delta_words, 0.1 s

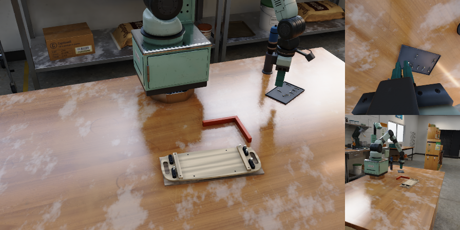R 417 705 1176, -1 100 0, 33 0 94, 9. Camera 1541, 0 59 81, 100 0 0

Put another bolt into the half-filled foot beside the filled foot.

R left 7 down 7 cw 10 open 1
